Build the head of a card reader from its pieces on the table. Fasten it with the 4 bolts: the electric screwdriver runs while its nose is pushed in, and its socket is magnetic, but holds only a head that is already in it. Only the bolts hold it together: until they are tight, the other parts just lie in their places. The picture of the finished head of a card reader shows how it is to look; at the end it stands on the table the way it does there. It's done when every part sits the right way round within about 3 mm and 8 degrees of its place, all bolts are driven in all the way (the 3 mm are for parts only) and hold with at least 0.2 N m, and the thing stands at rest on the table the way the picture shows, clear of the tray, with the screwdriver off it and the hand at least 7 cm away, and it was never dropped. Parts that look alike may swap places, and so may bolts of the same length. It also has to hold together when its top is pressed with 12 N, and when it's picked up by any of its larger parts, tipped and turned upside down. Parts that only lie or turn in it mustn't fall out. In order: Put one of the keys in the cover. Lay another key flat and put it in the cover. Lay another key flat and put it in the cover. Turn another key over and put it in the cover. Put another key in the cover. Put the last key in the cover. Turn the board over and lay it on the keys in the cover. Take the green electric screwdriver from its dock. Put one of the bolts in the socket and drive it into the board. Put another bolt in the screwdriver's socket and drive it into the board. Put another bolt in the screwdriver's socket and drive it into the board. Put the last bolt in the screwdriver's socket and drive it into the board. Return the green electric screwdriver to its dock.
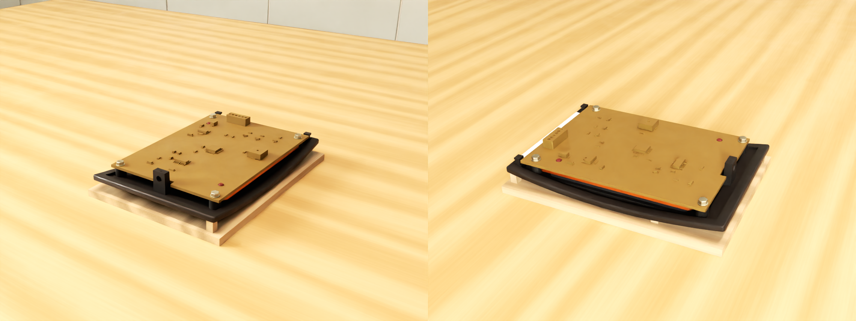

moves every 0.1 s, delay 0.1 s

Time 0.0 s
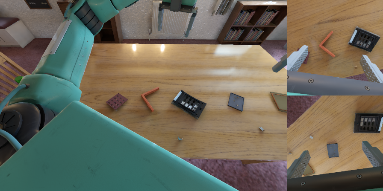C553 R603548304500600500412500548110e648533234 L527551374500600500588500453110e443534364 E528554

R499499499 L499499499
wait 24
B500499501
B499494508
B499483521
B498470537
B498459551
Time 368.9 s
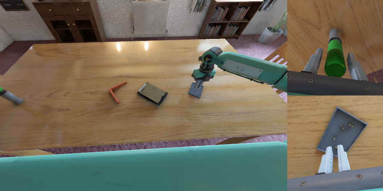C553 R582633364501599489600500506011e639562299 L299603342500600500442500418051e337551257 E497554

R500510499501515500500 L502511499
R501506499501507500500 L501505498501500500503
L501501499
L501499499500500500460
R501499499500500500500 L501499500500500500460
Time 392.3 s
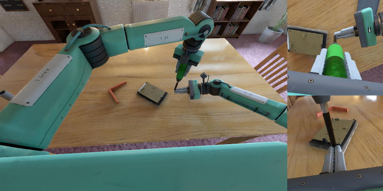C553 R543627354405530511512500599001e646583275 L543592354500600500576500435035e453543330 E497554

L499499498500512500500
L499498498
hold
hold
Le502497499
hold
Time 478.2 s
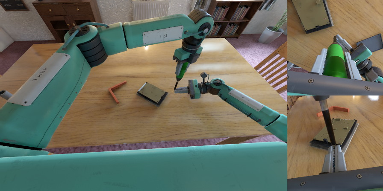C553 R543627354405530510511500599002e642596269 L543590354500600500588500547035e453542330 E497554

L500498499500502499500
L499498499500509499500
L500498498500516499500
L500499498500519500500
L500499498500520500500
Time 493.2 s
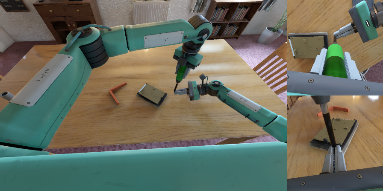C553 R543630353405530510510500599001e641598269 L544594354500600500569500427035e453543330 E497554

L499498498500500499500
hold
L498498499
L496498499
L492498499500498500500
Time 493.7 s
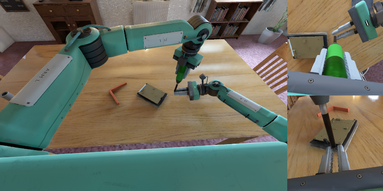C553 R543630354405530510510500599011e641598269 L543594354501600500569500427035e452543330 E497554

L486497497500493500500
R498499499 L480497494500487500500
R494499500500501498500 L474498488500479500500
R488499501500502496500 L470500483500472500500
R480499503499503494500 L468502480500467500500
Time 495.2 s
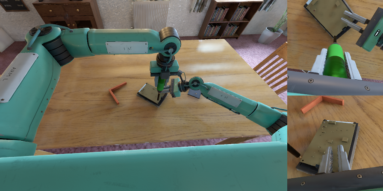C553 R520633359415550518520500598011e634597286 L517598340501600500600499506035e424542331 E497554

hold
hold
hold
hold
hold
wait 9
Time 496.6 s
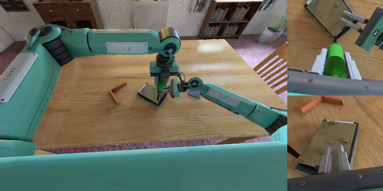C553 R519633359415550518520500598011e633597286 L517598340501600500600499506034e424542331 E497554

hold
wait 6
L499500498
L500502497
L499503497
L499502497
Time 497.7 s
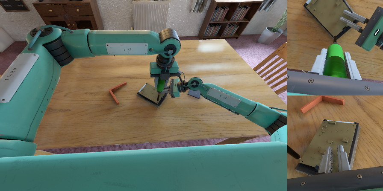C553 R519633359415550518520500598011e633597286 L517599340500600500600500506034e424543331 E497554

L499502498
L499503498
L499503499
L498503499
L499502500
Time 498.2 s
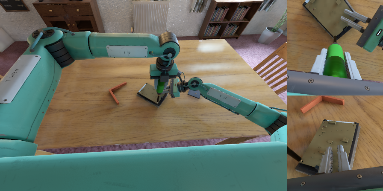C553 R519633359415550518520500598011e633597286 L517602339501600500600499506034e424545331 E497554

L499502499
L499502499
L499502498
hold
L499498499
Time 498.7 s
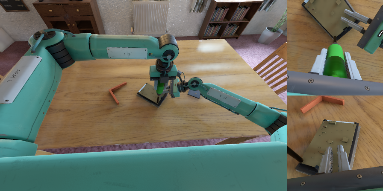C553 R519633359415550518520500598011e633597286 L517603339501600501600499506034e424545332 E497554

hold
hold
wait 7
R499500499 L499500499
R499502499 L499502499
R499503499 L499504499
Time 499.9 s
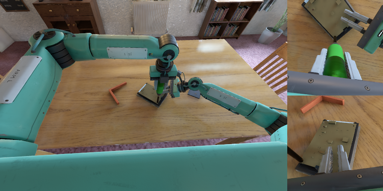C553 R519634359415550518520500598011e633598286 L517603340501600500600499506034e424545332 E497554

R499503499
R499503499 L499503499
R499503499
R499503499 L499503499
R500504499 L499504499
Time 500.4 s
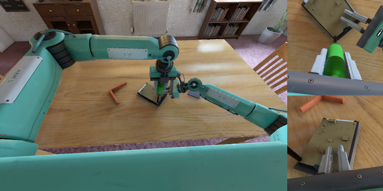C553 R519635359415550518520500598011e633598286 L517604340501600501600499506034e424546332 E497554

hold
hold
R499505499
hold
hold
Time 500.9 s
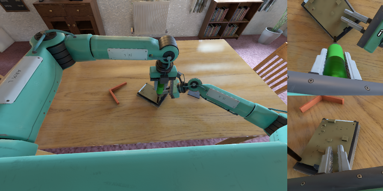C553 R519635359415549518520499598011e633599286 L517604340501600501600499506034e424546332 E497554

hold
hold
Re496509497 Le500508500
L499503499
L499504500
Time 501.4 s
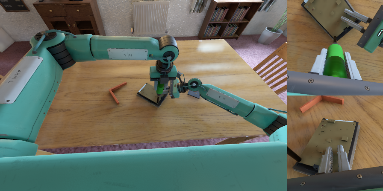C553 R519635359415549518520499598011e632601285 L517604340500600501600499506034e424547332 E497554

hold
hold
L499503499
hold
hold
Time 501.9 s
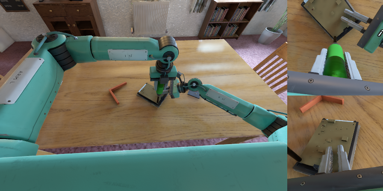C553 R519635359415549518520499598011e632601285 L517605340501600501600499506034e424548332 E497554

hold
L499504499
hold
hold
hold
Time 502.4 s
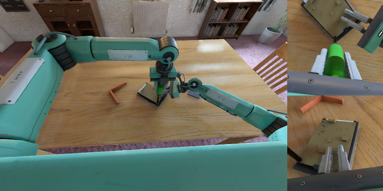C553 R519635359415549518520499598011e632601285 L517605340501600501600499506034e424548332 E497554

hold
hold
L499504500
hold
hold
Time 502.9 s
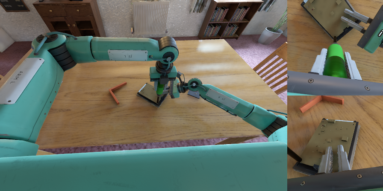C553 R519635359415549518520499598011e632601285 L517605340501600500600499506034e424548332 E497554

hold
hold
hold
L499504499
hold
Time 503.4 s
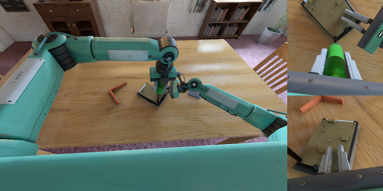C553 R519635359415549518520499598011e632601285 L517605340500600500600500506034e424548332 E497554

L499504499500500500500
hold
hold
hold
hold
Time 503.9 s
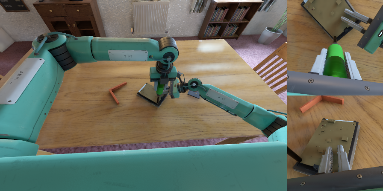C553 R519635359415549518520499598011e632601285 L517605340500600501600500506034e424548332 E497554

hold
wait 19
L499501500
L499498500
L499492499
L498487498
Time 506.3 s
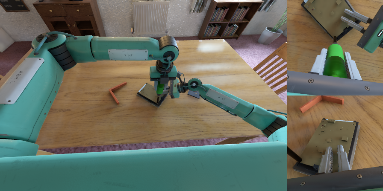C553 R519635359415549518520499598011e632601285 L517604340500600500600500506034e424547332 E497554

L498481499
R499504497 L499480499
R499502497 L499484499
R499498497 L499488500
R502492497499500497500 L499493500
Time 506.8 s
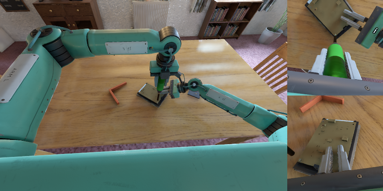C553 R520635359415550518521500598012e632600284 L517596340500600500600500506034e424543331 E497554

R506485497499499496503
R515483498499498492500
R523485498498498488495
R532489499497497483500
R540494500496496479500
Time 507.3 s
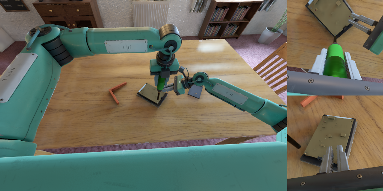C553 R529628358425564514518500598009e637590286 L517596339500600500600500506034e424543331 E497554

R546497501496496476500
R548499501497496475500
R549500501497495475500
R549502500497495475500
R549503501497496475500
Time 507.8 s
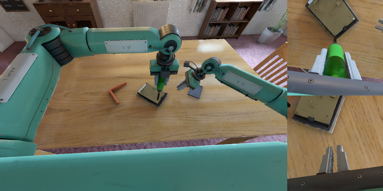C553 R555628359459591505510499600009e641579288 L517596339500600500600500506034e424543331 E497554

R547504501498496475500
R546505501498495475500
R544508500498495476500
R539511499499496479500
R532514499500497483500 L499498499
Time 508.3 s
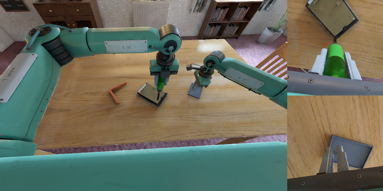C553 R577631360496600500503500600009e641574290 L517596339500600500600500506034e424543331 E497554

R522514499500498488500
R513513498500499492500
R505509499500499496500
R501506499
R499503499
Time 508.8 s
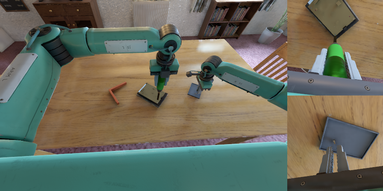C553 R586638360512599500500500600009e641575290 L517596339500600500600500506034e424543331 E497554

hold
hold
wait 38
R500501498500501500500
R500502498501502501500
R500503499
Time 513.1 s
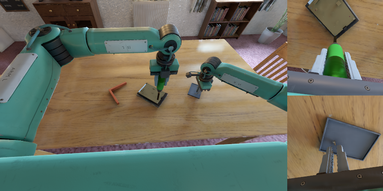C553 R586639359511599500501500600009e641575290 L517596339500600500600500506034e424543331 E497554

R499503500500501500500
R499504499500501500500
R500504499
R500504499
R499504499
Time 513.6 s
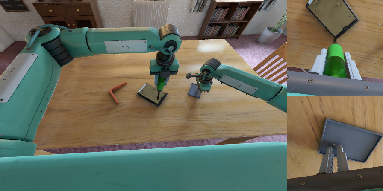C553 R586642360511599500503499600009e641576290 L517596339500600500600500506034e424543331 E497554

hold
R499499499
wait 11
R499499499500500500491
hold
hold
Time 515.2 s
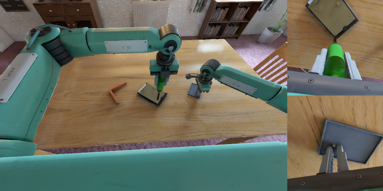C553 R586642360511599500503500600002e641577290 L517596340500600500600500506034e424543331 E497554

hold
hold
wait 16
R500498499
R500496500
R499492500
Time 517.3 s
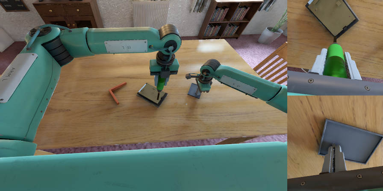C553 R586642360511599500503500600002e641576290 L517596339500600500600500506034e424543331 E497554

R498488499500500501500
R497484499500500502500
R491483499500500507500
R484483498501501512500
R478487496501502519500 L502497501500499500500
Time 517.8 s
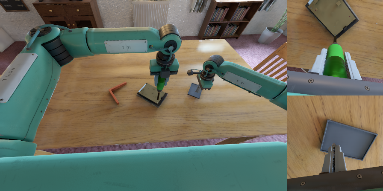C553 R582635360501600501503499600002e642574289 L517596339500600500600500506034e424543331 E497554

R473491495501502524500 L506495503500497500500
R470495494501501528500 L513492507500493500500
R468497493502502530500 L519490511500490500500
R466497493502502531500 L526488515500487500500
R465495494502502531500 L531486518501484500500
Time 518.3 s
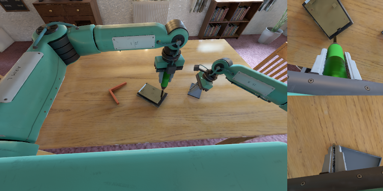C553 R567632357454589503506500600002e646576280 L525592345500600500598500520034e433541332 E497554

R466495496503502531500 L533484518501484499500
R466495496503503531500 L532484516501484499500
R467495495503502530500 L527487513500487499500
R468496494503502529500 L521490510500490500500
R472497495503502525500 L513493507501493500500
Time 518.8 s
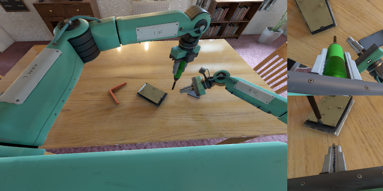C553 R549630355415551508510500600002e645585273 L540586353500600499590500544034e450537330 E497554

R478497496502502520500 L507496503501496500500
R484496497501501514500 L502497501
R490498498501501508500
R496499499501500503500
R498499498
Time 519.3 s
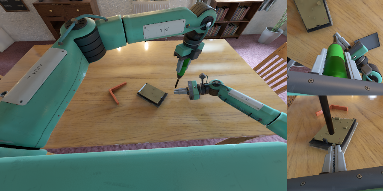C553 R543629354406531511512500599002e643594270 L543586355500600500588500547034e453537329 E497554

hold
R499499499500500500500
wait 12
L499499498
L498501498
L498503499
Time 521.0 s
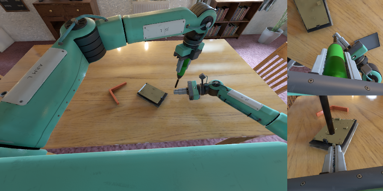C553 R542629354405531511512500599002e642594270 L543586354500600500588500547034e453537329 E497554

L498504498
L499504497
L499503497
L499502498
L498503499
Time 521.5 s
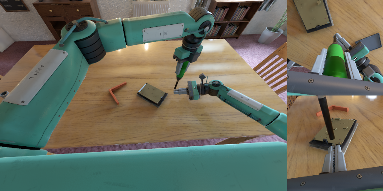C553 R542629354405531511512500599002e642594270 L542589354500600500588500547034e452539330 E497554

L498503499
L499503499
R499498499 L499503498
L499503498
L499503499
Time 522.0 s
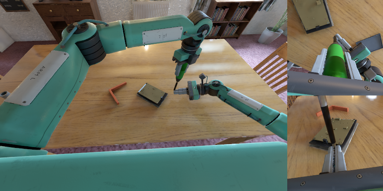C553 R542629354405531511512500599002e642594270 L542592354500600500588500547034e452540330 E497554

L499503499
L499498499
hold
hold
hold
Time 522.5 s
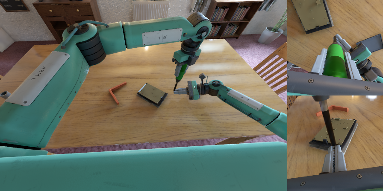C553 R542629354406531511512500599002e642594270 L542592354500600500588500547034e452540330 E497554

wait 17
L500498499
hold
L500499498500502499500
L499499498500509499500
R499498499 L499498499500516499500
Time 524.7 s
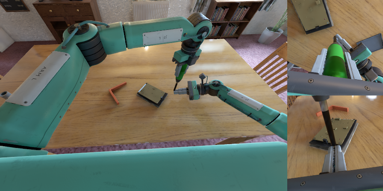C553 R542629354406531511512500599002e643594270 L542593354500600500590500543034e452540330 E497554

L500498499500519499500
L500499499500519499500
L500499498500520500500
L500498498500520499500
L499497499500520499500
